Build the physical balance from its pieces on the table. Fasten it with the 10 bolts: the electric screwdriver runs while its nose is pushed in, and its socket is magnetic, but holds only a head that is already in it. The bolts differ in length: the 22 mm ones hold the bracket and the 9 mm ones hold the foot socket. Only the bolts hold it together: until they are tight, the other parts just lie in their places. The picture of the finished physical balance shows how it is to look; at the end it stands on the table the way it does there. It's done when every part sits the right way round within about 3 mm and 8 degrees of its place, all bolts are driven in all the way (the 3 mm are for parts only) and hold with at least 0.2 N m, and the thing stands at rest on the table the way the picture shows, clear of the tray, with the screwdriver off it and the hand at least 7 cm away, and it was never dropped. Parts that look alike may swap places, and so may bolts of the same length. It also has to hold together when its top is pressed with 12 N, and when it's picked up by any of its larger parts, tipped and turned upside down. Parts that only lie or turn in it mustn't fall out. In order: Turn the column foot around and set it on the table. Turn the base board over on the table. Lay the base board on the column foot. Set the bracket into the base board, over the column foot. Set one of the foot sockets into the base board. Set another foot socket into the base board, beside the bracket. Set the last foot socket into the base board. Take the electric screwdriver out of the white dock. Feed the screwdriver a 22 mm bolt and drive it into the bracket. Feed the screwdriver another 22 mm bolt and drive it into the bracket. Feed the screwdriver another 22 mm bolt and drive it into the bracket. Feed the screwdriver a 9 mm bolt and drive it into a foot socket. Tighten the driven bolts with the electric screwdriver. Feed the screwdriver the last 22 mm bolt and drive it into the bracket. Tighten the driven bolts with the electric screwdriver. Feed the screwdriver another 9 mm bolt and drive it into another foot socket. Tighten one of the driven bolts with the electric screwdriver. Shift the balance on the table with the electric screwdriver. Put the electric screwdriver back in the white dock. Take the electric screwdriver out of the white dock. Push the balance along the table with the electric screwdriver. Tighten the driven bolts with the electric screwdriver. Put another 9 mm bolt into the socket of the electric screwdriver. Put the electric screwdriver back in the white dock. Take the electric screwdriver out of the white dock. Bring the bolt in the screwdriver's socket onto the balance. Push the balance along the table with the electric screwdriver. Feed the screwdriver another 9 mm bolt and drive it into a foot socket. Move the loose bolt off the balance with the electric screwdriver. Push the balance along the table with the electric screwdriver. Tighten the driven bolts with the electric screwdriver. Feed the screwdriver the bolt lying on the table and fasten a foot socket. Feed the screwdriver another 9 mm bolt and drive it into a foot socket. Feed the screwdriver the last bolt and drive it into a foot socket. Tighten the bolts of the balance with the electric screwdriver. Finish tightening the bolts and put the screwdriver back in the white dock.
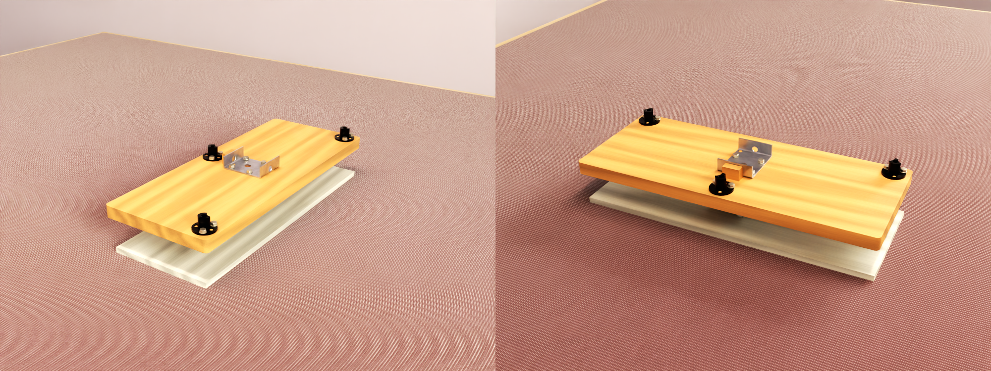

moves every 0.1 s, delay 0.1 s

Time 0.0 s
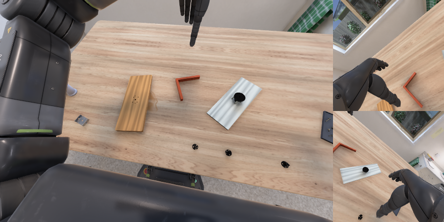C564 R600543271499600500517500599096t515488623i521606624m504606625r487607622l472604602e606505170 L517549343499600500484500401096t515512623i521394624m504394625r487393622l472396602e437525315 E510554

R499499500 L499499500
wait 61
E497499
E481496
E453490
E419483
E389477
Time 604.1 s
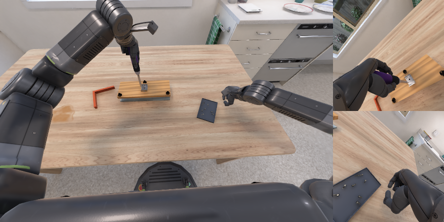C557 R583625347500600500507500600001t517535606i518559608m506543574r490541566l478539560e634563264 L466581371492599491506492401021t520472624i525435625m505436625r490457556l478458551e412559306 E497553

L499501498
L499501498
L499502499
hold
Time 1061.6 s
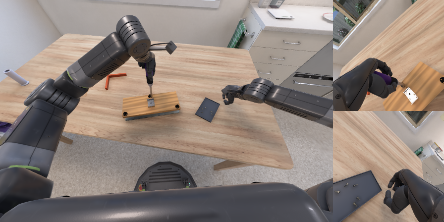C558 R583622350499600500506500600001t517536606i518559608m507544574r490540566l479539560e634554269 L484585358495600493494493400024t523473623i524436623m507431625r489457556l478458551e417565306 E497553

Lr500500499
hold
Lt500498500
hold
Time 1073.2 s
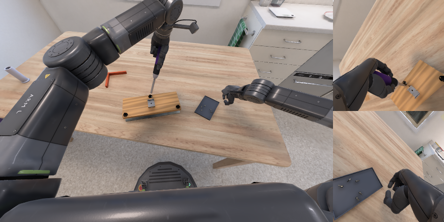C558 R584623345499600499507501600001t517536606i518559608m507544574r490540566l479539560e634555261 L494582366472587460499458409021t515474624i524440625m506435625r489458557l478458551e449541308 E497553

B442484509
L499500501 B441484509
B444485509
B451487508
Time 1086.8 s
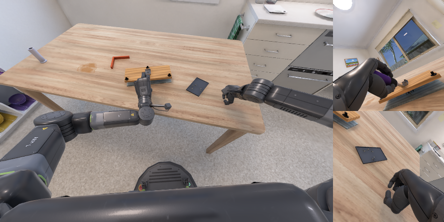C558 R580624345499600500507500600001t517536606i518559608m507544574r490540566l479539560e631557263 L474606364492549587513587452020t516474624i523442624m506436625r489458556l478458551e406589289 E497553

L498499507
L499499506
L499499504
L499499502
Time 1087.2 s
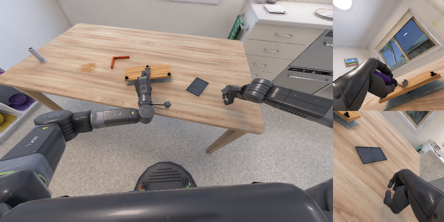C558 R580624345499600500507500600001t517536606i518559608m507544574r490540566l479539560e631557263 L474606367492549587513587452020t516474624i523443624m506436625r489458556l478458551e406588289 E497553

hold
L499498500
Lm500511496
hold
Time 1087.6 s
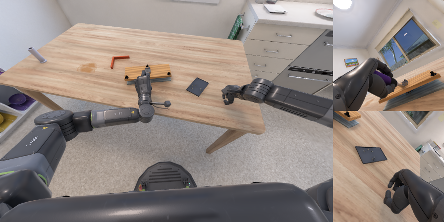C558 R580624345499600500507500600001t517536606i518559608m507544574r490540566l479539560e631557263 L473606367492549587513587452020t516474624i523443624m506436625r489458556l478458551e407588289 E497553

hold
hold
Li499505498
hold
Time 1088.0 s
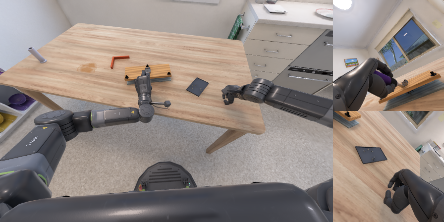C558 R580624345499600500507500600001t517536606i518559608m507544574r490540566l479539560e631556263 L474606367492549587513587453020t516474624i523443624m506436625r489458556l478458551e407588289 E497553

hold
Lt499476492
hold
hold
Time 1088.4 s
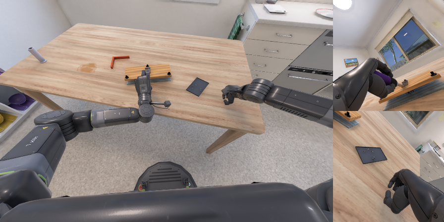C558 R580624345499600500507500600001t517536606i518559608m507544574r490540566l479539560e631556263 L474606367492549587513587453020t516474624i523442624m506436625r489457556l478458551e407588289 E497553

hold
hold
hold
hold
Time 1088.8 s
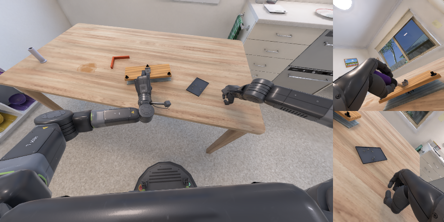C558 R580624345499600500507500600001t517536606i518559608m507544574r490540566l479539560e631556263 L474606367492549587513587453020t516474624i523443624m506436625r489457556l478458551e407588289 E497553

Lm499511495
hold
hold
hold
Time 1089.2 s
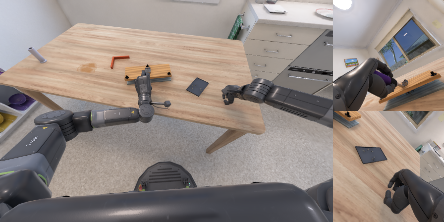C558 R580624345499600500507500600001t517536606i518559608m507544574r490540566l479539560e631556263 L474606367492549587513587453020t516474624i523443624m505436625r489457556l478458551e407588289 E497553

hold
hold
hold
Li499504499
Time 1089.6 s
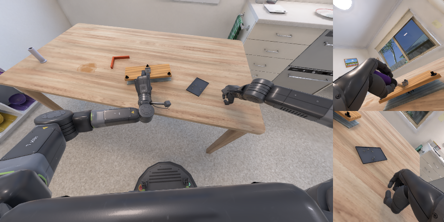C558 R580624345499600500507500600001t517536606i518559608m507544574r490540566l479539560e631556263 L474606367492549587513587453020t516474624i523443624m505436625r489457556l478458551e407588289 E497553

hold
hold
hold
hold
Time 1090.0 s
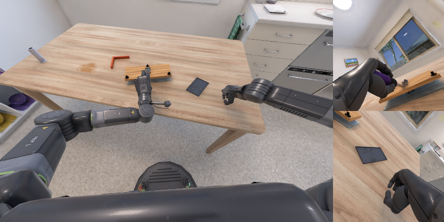C558 R580624345499600500507500600001t517536606i518559608m507544574r490540566l479539560e631556263 L474606367492549587513587453020t516474624i523443624m505436625r489457556l478458551e407588289 E497553

Lt498477492
hold
hold
hold
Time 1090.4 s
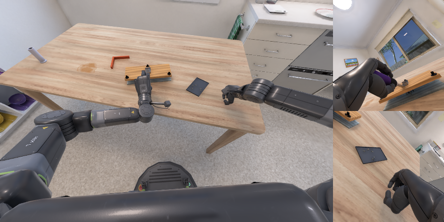C558 R580624345499600500507500600001t517536606i518559608m507544574r490540566l479539560e631556263 L474606367492549587513587453019t516474623i523443624m505436625r489457556l478458551e407588289 E497553

hold
hold
hold
hold
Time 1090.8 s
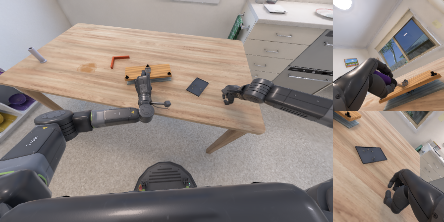C558 R580624345499600500507500600001t517536606i518559608m507544574r490540566l479539560e631556263 L474606367492549587513587453019t516474623i523443624m505436625r489457556l478458551e407588289 E497553

hold
hold
hold
hold
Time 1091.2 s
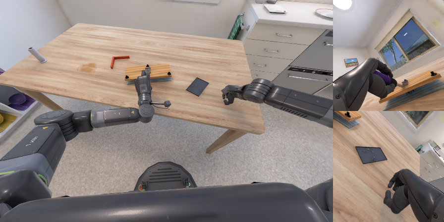C558 R580624345499600500507500600001t517536606i518559608m507544574r490540566l479539560e631556263 L474606367492549587513587453019t516474623i523443624m505436625r489457556l478458551e407588289 E497553

hold
hold
Lt497477492
Lm500512495
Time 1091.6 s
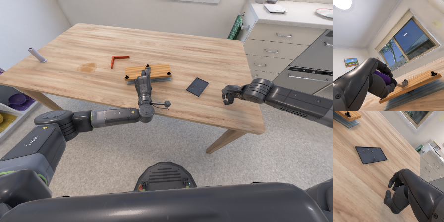C558 R580624345499600500507500600001t517536606i518559608m507544574r490540566l479539560e631556263 L474606367492549587513587453019t516474623i523443624m505436625r489457556l478458551e407588289 E497553

hold
hold
L499498499500501500500
L498499500i500503499
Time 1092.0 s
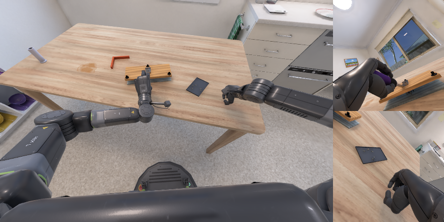C558 R580624345499600500507500600001t517536606i518559608m507544574r490540566l479539560e631556263 L474606367492549587513587453019t515474623i523443624m505436625r489457556l478458551e407588289 E497553

L496499501500502501500
L494499502501504501500
L493499504501506502500
L492499505501507502500
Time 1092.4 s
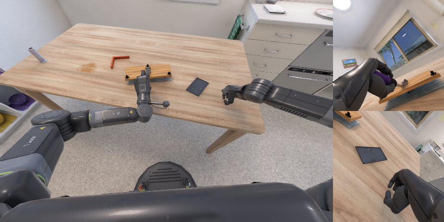C558 R580624345499600500507500600001t517536606i518559608m507544574r490540566l479539560e631557263 L473606368495549587511587452019t515474623i524443624m505436625r489457556l478458551e405587288 E497553

L491499506500507502500e487489498
L490499506501507502500
L491499506501506502500
L492500507501506502500
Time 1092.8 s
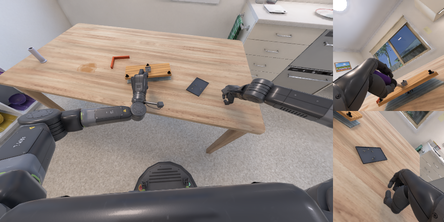C558 R580624345499600500507500600001t517536606i518559608m507544574r490540566l479539560e631557263 L470606370501548587504587452019t515474623i524443624m505436625r489457556l478458551e399584287 E497553

L492500508500505502500i499502499
L493500509500504501500
L494500511
L495500513501501500500
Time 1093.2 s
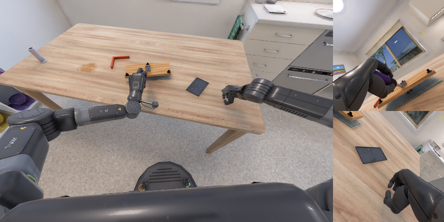C558 R580624345499600500507500600001t517536606i518559608m507544574r490540566l479539560e631557263 L468607373507548587498587452019t515473623i523443624m505435625r489457556l478458551e396581286 E497553

L497499514
L497499514e505496505
L497499513500500500500
L497500513
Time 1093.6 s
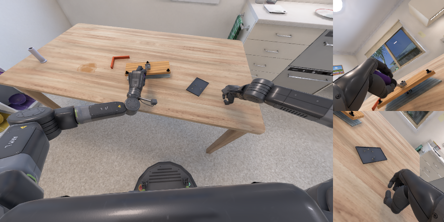C558 R581624345499600500507500600001t517536606i518559608m507544574r490540566l479539560e631556263 L467607377508548587497588452019t515473623i523443624m505436625r489457556l478458551e397581287 E497553

L498500513
L498500514
L498500515
L498500514
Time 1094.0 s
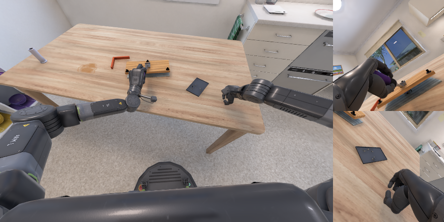C558 R580624345499600500507500600001t517536606i518559608m507544574r490540566l479539560e631557263 L467607382508548587497588452019t515473623i523443624m505435625r489457556l478458551e399580289 E497553

L498500513
L498500512
L498500513e506497506
L498500513
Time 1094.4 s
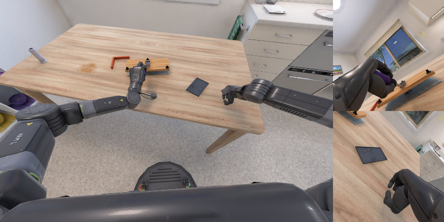C558 R580624345499600500507500600001t517536606i518559608m507544574r490540566l479539560e631557263 L466607388507548588497588452019t515473623i523443624m505435625r489457556l478458551e402580291 E497553

L498500513
L498499513m500513495
L497499512
L497500513
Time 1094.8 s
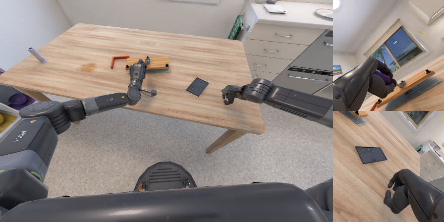C558 R580624345499600500507500600001t517536606i518559608m507544574r490540566l479539560e631557263 L466607392507548588497588452019t515473623i523443624m506435625r489457556l478458551e404580292 E497553

L497501514
L498500512
L498500510
L498499509
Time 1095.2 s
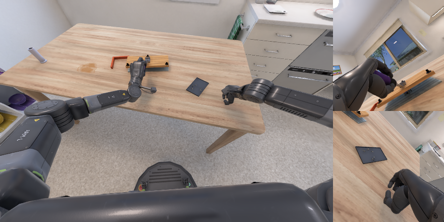C558 R581624345499600500507500600001t517536606i518559608m507544574r490540566l479539560e631557263 L466607397508548588497588452019t515473623i523443624m506435625r489457556l478458551e406580294 E497553

L499500506t497478493
Li500502500
L499500501
Lm500514494
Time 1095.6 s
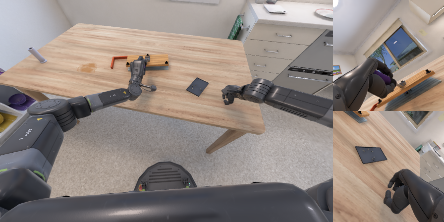C558 R580624345499600500507500600001t517536606i518559608m507544574r490540566l479539560e631557263 L465607400507548588497588453018t515473623i523443624m506435625r489457556l478458551e408580294 E497553

hold
hold
L499499499
hold
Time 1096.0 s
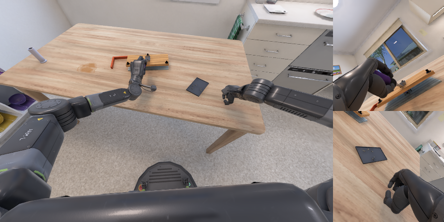C558 R580624345499600500507500600001t517536606i518559608m507544574r490540566l479539560e631557263 L465608400507547588497588453018t515472623i524443625m506435625r489457556l478458551e408580294 E497553

hold
hold
hold
hold
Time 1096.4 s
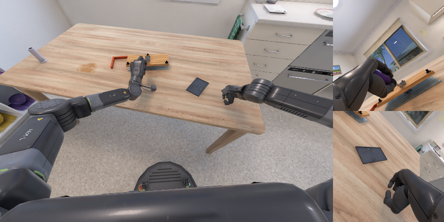C558 R580624344499600500507500600001t517536606i518559608m507544574r490540566l479539560e631556262 L465608400507547588497588453018t515472623i524443625m506434625r489457556l478458551e408580294 E497553

hold
hold
hold
hold
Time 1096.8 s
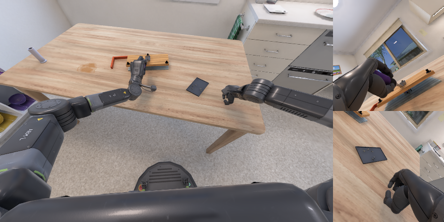C558 R580624344499600500507500600001t517536606i518559608m507544574r490540566l479539560e631556262 L465608400507547588497588453018t515472623i524443625m506434625r489457556l478458551e408580294 E497553

hold
hold
hold
hold
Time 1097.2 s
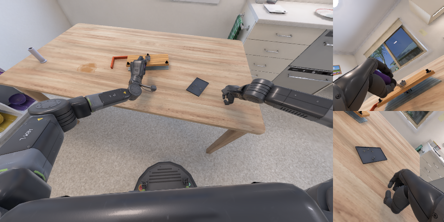C558 R580624344499600500507500600001t517536606i518559608m507544574r490540566l479539560e631556262 L465608400507547588497588453018t515472623i524443625m506434625r489457556l478458551e408580294 E497553

hold
hold
hold
hold
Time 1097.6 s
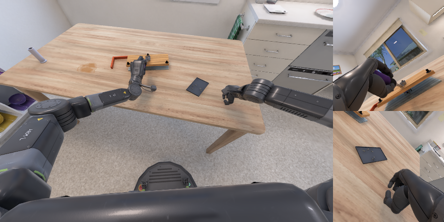C558 R580624344499600500507500600001t517536606i518559608m507544574r490540566l479539560e631556262 L465608400507547588497588453018t515472623i524443625m506434625r489457556l478458551e408580294 E497553

hold
hold
hold
hold
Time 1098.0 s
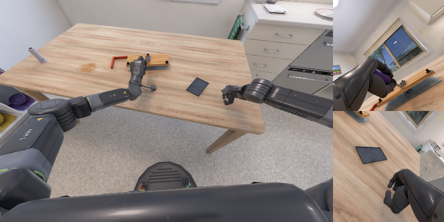C558 R580624344499600500507500600001t517536606i518559608m507544574r490540566l479539560e631556263 L465608400507548588497588453018t515472623i524443625m506434625r489457556l478458551e408580294 E497553

Li500501499m499515493
hold
hold
Lt498479493
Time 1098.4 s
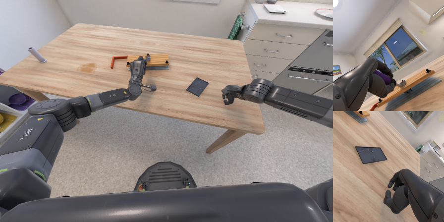C558 R580624344499600500507500600001t517536606i518559608m507544574r490540566l479539560e631556263 L465608400507548588497588453018t515472623i524443624m506434625r489457556l478458551e408580294 E497553

hold
hold
hold
hold
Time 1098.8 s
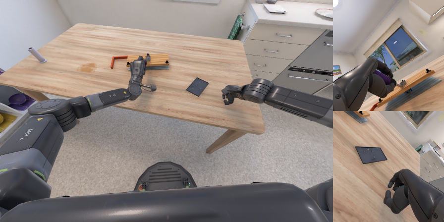C558 R580624344499600500507500600001t517536606i518559608m507544574r490540566l479539560e631556262 L465608400507548588497588453018t515472623i524443624m506434625r489457556l478458551e408580294 E497553

hold
hold
hold
hold
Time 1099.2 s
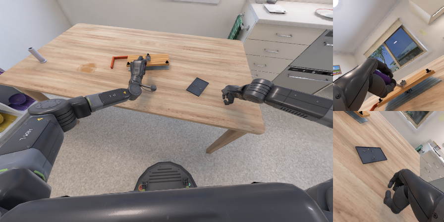C558 R580624344499600500507500600001t517536606i518559608m507544574r490540566l479539560e631556262 L465608400507548588497588453018t515472623i524443624m506434625r489457556l478458551e408580294 E497553

hold
hold
hold
hold
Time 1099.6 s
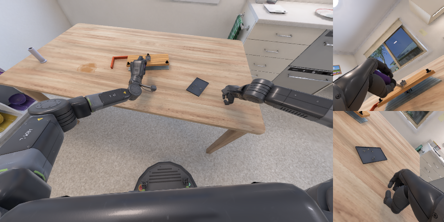C558 R580624344499600500507500600001t517536606i518559608m507544574r490540566l479539560e631556262 L465608400507548588497588453018t515472623i524443624m506434625r489457556l478458551e408580294 E497553

hold
hold
hold
L499498499499499497500m500516493e502498502
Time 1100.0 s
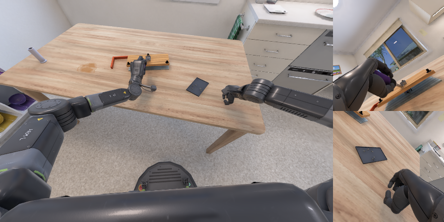C558 R580624344499600500507500600001t517536606i518559608m507544574r490540566l479539560e631556262 L465608400507548588497588453018t515472623i524443624m506434625r489457556l478458551e408580294 E497553

L499498499499497494500
L499498500499494488500
L498498500499491482500
L498498500498490479500
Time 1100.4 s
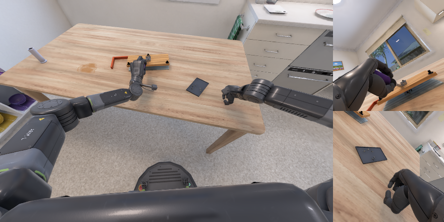C558 R580624345499600500507500600001t517536606i518559608m507544574r490540566l479539560e631557263 L465608400508547588507588452018t515472623i524443624m506434625r489457556l478458551e409581294 E497553

L498498499498489478500e513510501
L498498499498489477500i499500500
L497498499498489477500
L497498500498489477500
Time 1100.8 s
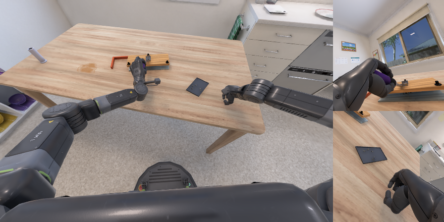C558 R580624345499600500507500600001t517536606i518559608m507544574r490540566l479539560e631557263 L465607400509545589540580455018t515471623i524443624m506434625r489457557l478458551e414586294 E497553

L497498500498489477500i500502500
L497499500498489477500e515506502
L496499499497489477500
L496499499497489478500
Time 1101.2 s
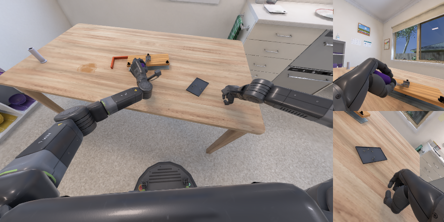C558 R580624345499600500507500600001t517536606i518559608m507544574r490540566l479539560e631557263 L464606400511543590572559463018t516471623i524443625m507433625r489457557l478458551e421590294 E497553

L496500499497489478500
L497501499498491481500
L498502498498493485500m499517492
L498502498498495491500t496481493
